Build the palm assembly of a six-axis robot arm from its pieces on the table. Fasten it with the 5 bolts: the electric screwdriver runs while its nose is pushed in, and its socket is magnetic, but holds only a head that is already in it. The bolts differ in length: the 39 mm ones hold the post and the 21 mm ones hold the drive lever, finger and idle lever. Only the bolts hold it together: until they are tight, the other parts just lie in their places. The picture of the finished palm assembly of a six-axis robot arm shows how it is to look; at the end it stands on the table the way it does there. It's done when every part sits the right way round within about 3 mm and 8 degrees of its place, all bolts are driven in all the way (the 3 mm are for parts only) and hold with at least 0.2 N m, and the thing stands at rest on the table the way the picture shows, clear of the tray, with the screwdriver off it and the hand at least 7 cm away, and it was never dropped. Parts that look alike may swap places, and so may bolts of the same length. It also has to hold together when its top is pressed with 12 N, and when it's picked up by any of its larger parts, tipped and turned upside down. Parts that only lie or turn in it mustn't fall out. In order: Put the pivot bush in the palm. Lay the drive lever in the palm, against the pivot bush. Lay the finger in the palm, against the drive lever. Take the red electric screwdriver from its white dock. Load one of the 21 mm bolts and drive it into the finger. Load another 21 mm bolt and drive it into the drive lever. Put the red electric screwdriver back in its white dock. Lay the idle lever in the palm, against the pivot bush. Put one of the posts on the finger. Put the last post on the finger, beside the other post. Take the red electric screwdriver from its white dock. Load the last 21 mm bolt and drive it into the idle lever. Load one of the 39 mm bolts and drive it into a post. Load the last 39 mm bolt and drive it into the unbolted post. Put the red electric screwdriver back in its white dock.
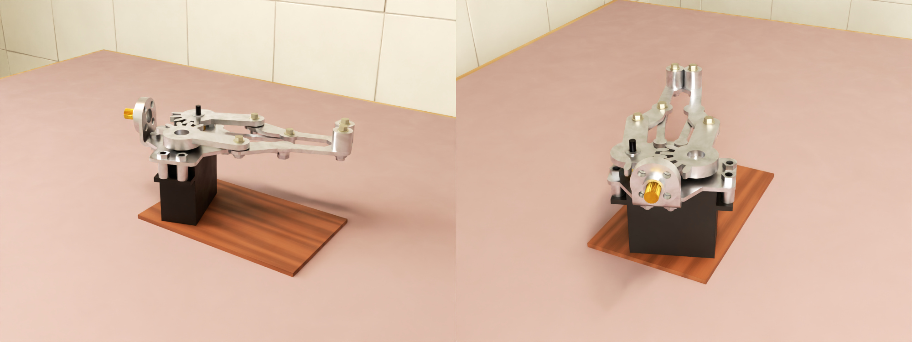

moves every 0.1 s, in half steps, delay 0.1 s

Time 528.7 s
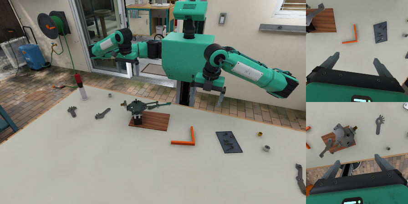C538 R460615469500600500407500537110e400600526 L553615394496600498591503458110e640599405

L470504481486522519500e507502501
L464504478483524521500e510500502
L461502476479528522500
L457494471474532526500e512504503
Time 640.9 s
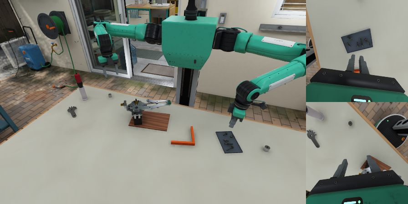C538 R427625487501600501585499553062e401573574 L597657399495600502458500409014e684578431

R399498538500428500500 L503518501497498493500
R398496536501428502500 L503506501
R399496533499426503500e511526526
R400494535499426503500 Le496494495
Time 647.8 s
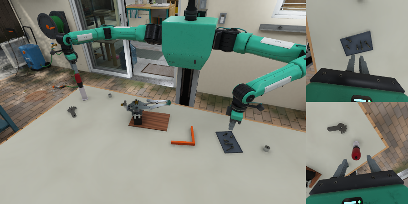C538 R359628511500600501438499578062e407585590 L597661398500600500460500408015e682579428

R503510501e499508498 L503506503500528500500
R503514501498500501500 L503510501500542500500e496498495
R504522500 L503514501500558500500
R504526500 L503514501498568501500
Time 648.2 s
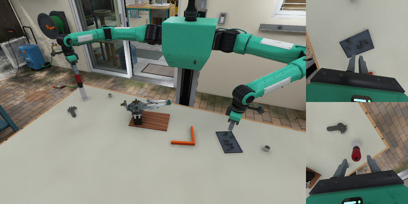C538 R359631510500600500438499578062e407586590 L598662399500600501443501418011e682580428

R503534501 L503520503500574500500
R503534501 L504518500500576500500
R503536501 L504518500501578502500e496500495
R503536501 L505520502501578502500
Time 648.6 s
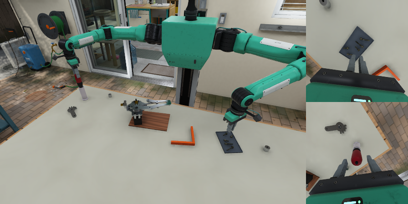C538 R360638510499600500438499578062e407586590 L598666398500600500409500458011e681580427

R503532501 L503518501498576501500
R503526501 L504518500498576501500
R503522501 L504518500501578502500e493498494
R503518501 L504518500500576500500
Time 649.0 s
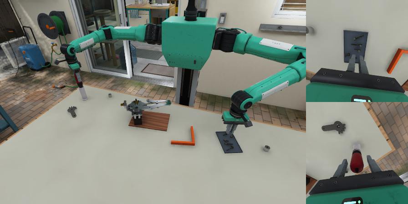C538 R360645510499600500438499578062e407586590 L598670398500600500401500515011e680581427

R503512501 L504518500498576501500
R503508501 L505520502500578500500
L504518500500578500500
R503498501500500500460 L503518501501578502500e492498492
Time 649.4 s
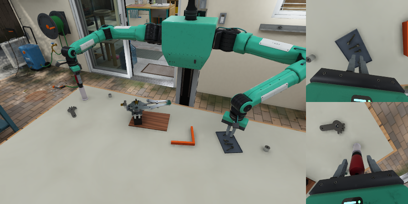C538 R360649510499600500438500578062e407585590 L599675398500600500425500566011e679581426

R501498502500500500460e499496498 L503520501501576502500
R501498502498500501460 L504518500500576500500
R501498502498500501463 L504516500498570501500
R501498502500500500500 L503516503500562500500
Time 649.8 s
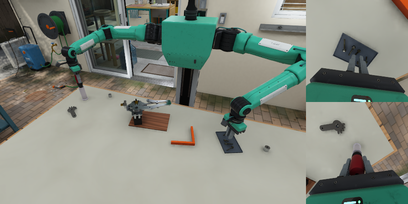C538 R360649510500600500438500578037e407585590 L599679398500600501472499596011e678581425

L503512501500546500500
L502508499500532500500
L503502501500518500500
L501500502
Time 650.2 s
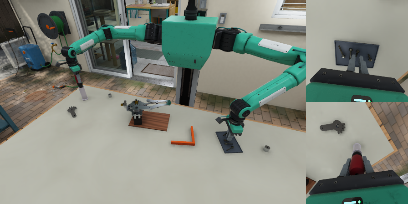C538 R360649510500600500438500578037e407584590 L600682398500600501508499600011e677582424

hold
hold
hold
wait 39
L501502502498502501500
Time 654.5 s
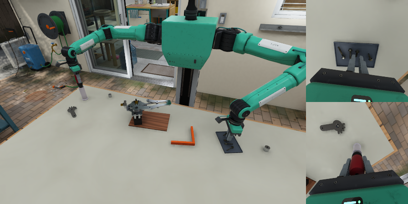C538 R360649510500600500438500578037e407585590 L600682398500600501510499599011e677582424

L500506500
L500510500501504502500
L500514500501504502500
L501516502
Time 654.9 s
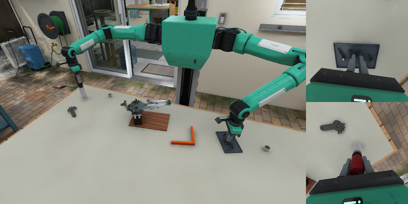C538 R360649510500600500438500578037e407585590 L600684398499600500513500599011e677582424

L501516502
L501512502500502500500
L501506502
L501502502
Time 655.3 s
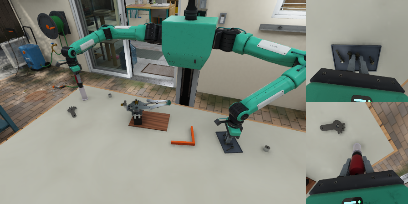C538 R360649510500600500438500578037e407585590 L599687398499600501514500599011e676584423

hold
L503500501498500501488
hold
hold
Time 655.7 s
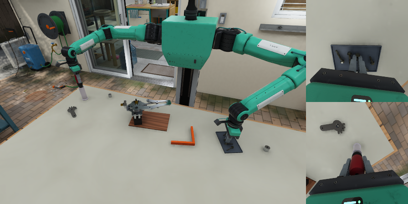C538 R360649510500600500438500578037e407585590 L599687398499600500514500599005e675584423

hold
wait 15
R501494502 L501496502
R501488502 L501492502
R501476502 L501488502
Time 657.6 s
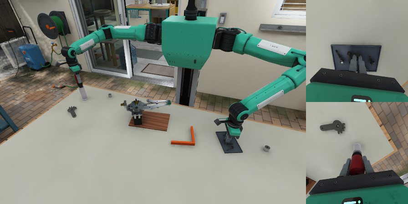C538 R360649510500600500438500578037e407585590 L599687398499600500514500599004e676584423

R501460502 L497484503501500502500
R503440501 L491480504502500505500
R503426503 L484476507504502509500
R505416502 L474474511506502513500
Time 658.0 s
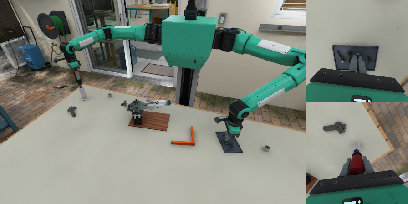C538 R359640510500600500438500578037e407585591 L598683399497600501514499599004e677583424

R504412500 L464470513506504515500
R511414495 L454470516508504518500e496492495
R523424488500498500500 L447470519509504525500
R541438478500496500500 L442472521509506526500
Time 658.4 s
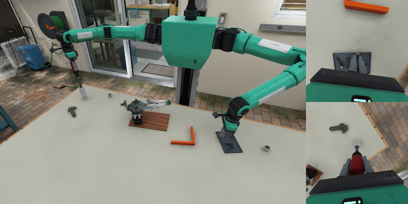C538 R361623510500600500438500578037e407584590 L589677401485599506517496598004e677582424

R559452470500494500500 L440472522510506528500
R575466463500494500500 L440472522510506528500
R587476455500492500500 L442472521510506528500
R592480451500492500500 L440470522510506528500
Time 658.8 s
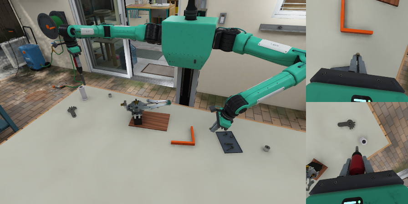C538 R374614503500600500435500576037e406582588 L576671406466593514522493597004e676583424

R594480450500492500500 L440470522510504528500e488508492
R595480452500490500500e488482468 L440468522510504528500
R595480452499490498500 L440468522508504529500e487514490
R595482452499492498500e485478456 L440470522508506529500
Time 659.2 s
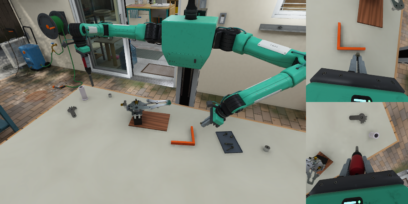C538 R393611492499600500430499571037e404578583 L562665410449583522527491596004e674585422

R594480450500492500500 L439466520508506529500
R595482452500492500500 L442468521508504529500
R595486452499490498500e488460442 L442470523508502529500
R595482452499490498500 L442466521507504530500
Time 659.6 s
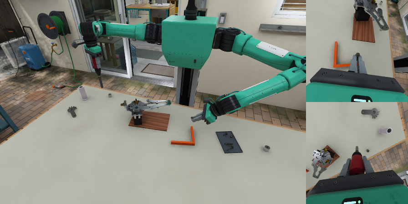C538 R413608482499600500425499567037e401573573 L549659415434569529533491594004e671588420

R594480450499492498500 L442466521507504530500
R594482450500492500500e497452423 L442468523508504529500
R593482448500492500500 L442466521508502527500
R592480451498492501500 L442464521506502528500
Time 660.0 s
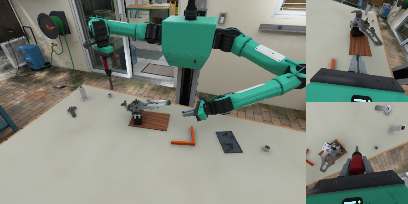C538 R432605471499600500421499562037e399564559 L536652419422552535537494593004e667596419

R595480452499490498500 L442462521507502530500
R595482454499490498500e513450409 L446468521508502529500
R592482451499492498500 L451470517507502525500
R594482450498492501500 L458474514503500523500
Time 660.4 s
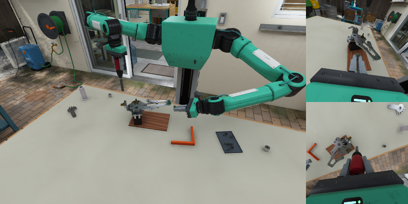C538 R451602461499600500417499556037e401554541 L524645423414534538539496592004e662607418

R594484450500492500500e532456403 L464480513504500518500
R594482450499490498500 L474482511504500514500
R594480450497490499500e544460406 L482486510502502510500
R592480451497492499500 L492492506501500506500
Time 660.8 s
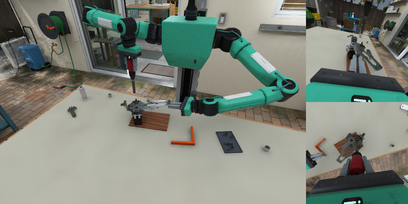C538 R471599450500600500414500550037e407544521 L517641425411522539540499592004e657615419

R593480453500492500500 L497496503
R593482453500492500500e558472413 L501498502501500502500
R592484451499492498500
R592482451497492499500e566478421
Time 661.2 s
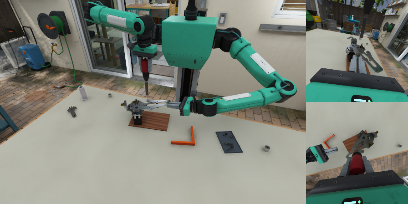C538 R490596439499600500411499545037e419537502 L516641425410520540540499592004e656617419

R591482454499490498500
R586482458500492500500e569484433
R573486463498494501500
R555488471498494501500
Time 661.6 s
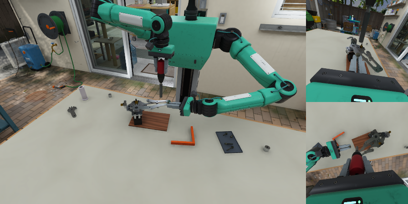C538 R509593429499600500408499540037e433533486 L516641425410520540540499592004e656617419

R538490481499496498500
R521494489499498498500
R507496497
hold
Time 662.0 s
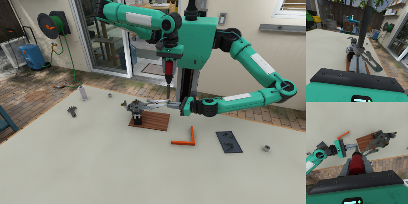C538 R516592425500600500407500537037e441532480 L516641425410520540540499592004e656617419

hold
hold
hold
L499498503
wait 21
R500500504
R500504504
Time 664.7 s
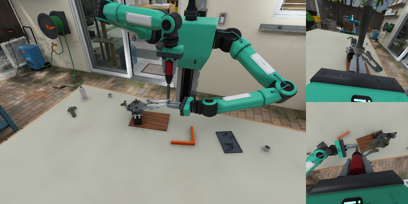C538 R516592425500600500407500537037e441533480 L516641425410520540540499592004e656617419

R502508504e503502497
R501512502
R501514502
R501514502
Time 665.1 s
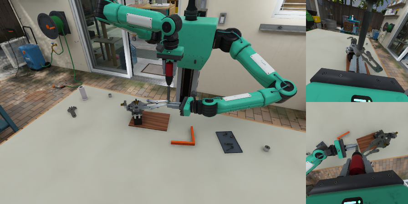C538 R517594425500600500407500537037e441533479 L516641425410520540540499592004e656617419

R501510502
R499504503 L499496503
hold
R500496504
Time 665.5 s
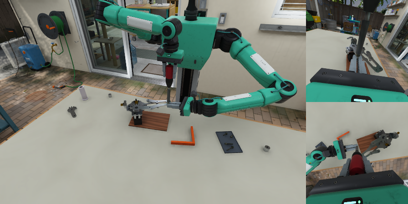C538 R517597425500600500407500537037e441534478 L516640425410520540540499592004e656617419

hold
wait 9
R499498503
R499500503
R499502503
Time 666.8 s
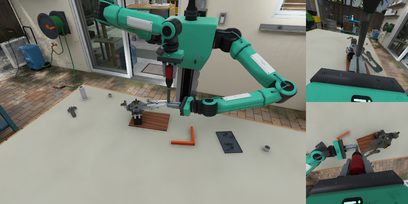C538 R517598425500600500407500537037e441534478 L516640425410520540540499592004e656617419

R500502504
R500504504
R500506504
R499508503
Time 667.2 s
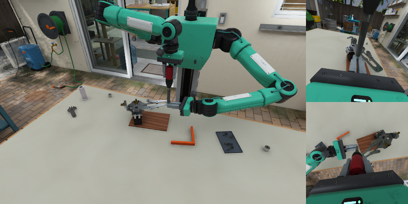C538 R517598425500600500407500537037e441535478 L516641425410520540540499592004e656617419

hold
R499506503
hold
hold
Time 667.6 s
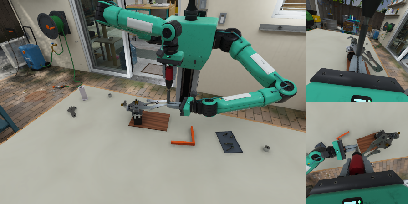C538 R517599425500600499407500537037e441535478 L516640425410520540540499591004e656617419

hold
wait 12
L499498503500500500516
hold
hold
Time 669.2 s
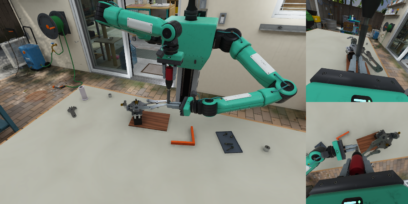C538 R517600425500600500407500537037e441535478 L516640425410520540540499592017e656617419

hold
hold
hold
L503498501
L508496499
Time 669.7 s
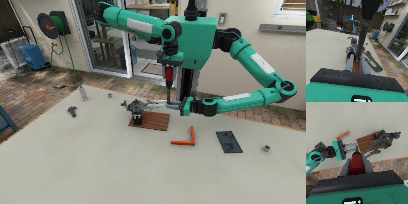C538 R517600425500600500407500537037e441536478 L516640425410520540540499592020e656617419

L516496497498500501500
R500496504 L526498495493502499500
R499496507 L537502490486502497500
R497496512 L547508488477506497500
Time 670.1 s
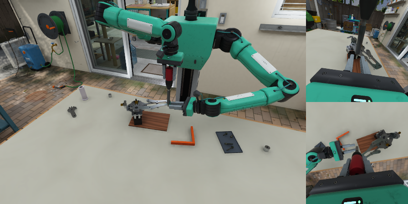C538 R517600425500600500407500537037e441536478 L520640424411522539541502591020e659616420

R493496518 L554516489467510495493e534470507
R486496528 L555524491456514493500
R480498539e477494521 L555532491448516492500
R477498552 L556534493446520491500
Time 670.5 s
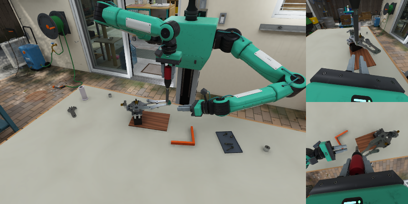C538 R515600429500600500407500537037e438535480 L532645421415536538548525584013e667610422

R474498560 L559534494443524490500
R471500567 L559534494445526489500
R470500570 L558534492449528488500
R469502568e464502547 L558534492451532487500
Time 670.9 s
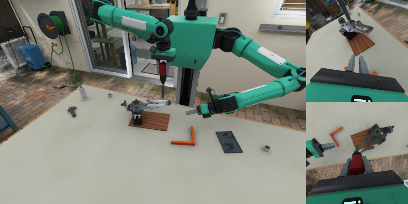C538 R509601442500600499407500537037e431534488 L544652419424556534563550559013e673603425

R473504562 L558536492451534487500
R477510552 L560534491452536486500
R483514540 L560532491456536484500e513478505
R487520530 L561532491458538484500
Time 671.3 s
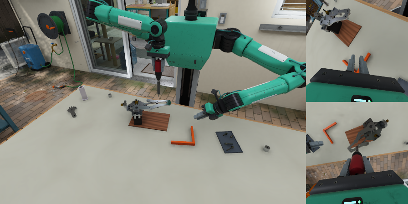C538 R504603454500600499407500537037e423535497 L557660417439574528579558520013e677600427

R492524521 L559532490460542485500
R497528512 L561532491462544484500
R500526504 L561532491463544481500
R499522503e501508493 L562530492465546480500
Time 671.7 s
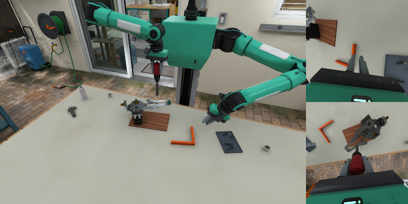C538 R502609457500600500407500537037e421538498 L570667414455587520585548479013e681596429

R499516503 L562530492469546479500
R499510503 L563530490471548478500
R499504503 L561530491474550476500
R499500503 L561528491476550476500
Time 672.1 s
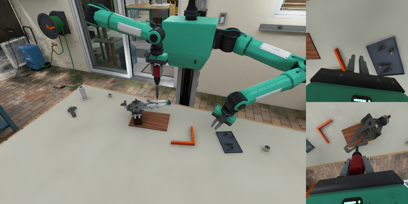C538 R502613457500600500407500537037e421540497 L584674412475596511576527441013e683595431

L560526491479548477500e499492498
L555522491483542477500
L545518493488534481500
L531514497492526486500
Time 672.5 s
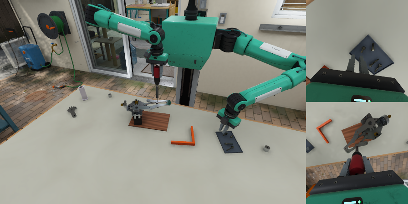C538 R502613457500600500407500537037e421540497 L596680409494600503554506416013e683593431

L520508500495516489500
L507502501498508495500
hold
hold
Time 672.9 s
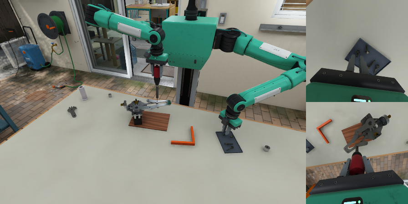C538 R502613457500600500407500537037e421540497 L599682409500600500545500411013e683593431

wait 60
R499498503 L501502502
R498500501 L501508502
R498502501 L501514502
R498500501 L502516504498500501500
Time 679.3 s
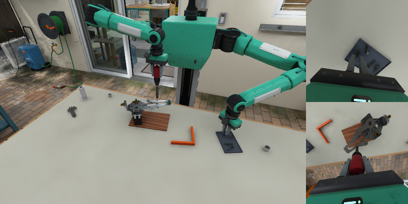C538 R502613457500600500407500537037e421540497 L599683409500600500545500411013e683594431

L502516504
L501514502
L501510502
R499498503 L499504503
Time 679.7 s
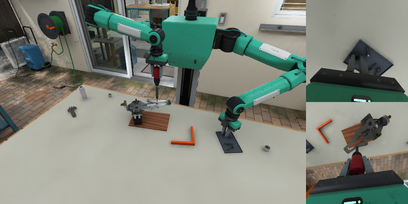C538 R502614456500600500407500537037e420540497 L600687409499600500546500411013e683595431

L499500503
hold
L501498502500502500486
hold
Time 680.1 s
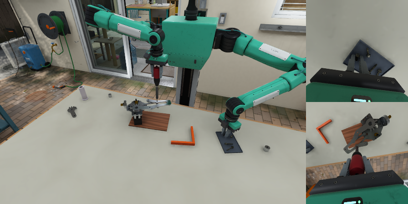C538 R502614456500600500407500537037e420540497 L600687409499600500545500411013e683595431

L499498503
hold
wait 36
R499498503
R499500503
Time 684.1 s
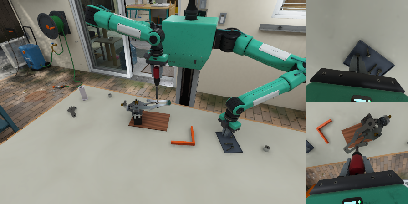C538 R502614456500600500407500537037e420540497 L600687409499600500545500411004e683595431

R499502503
R500502504
R500502504
hold
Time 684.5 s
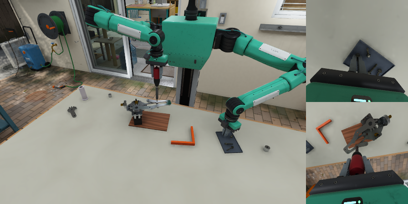C538 R502615456500600500407500537037e420541497 L600687409499600500545500411004e683595431

R499500503
hold
hold
hold
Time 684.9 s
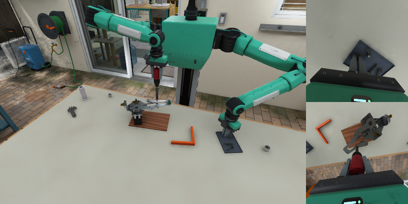C538 R502616457500600500407500537037e420541497 L600687409499600500545500411004e683595431

hold
hold
hold
hold
hold
hold
R500498504
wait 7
R500498504
R500502504
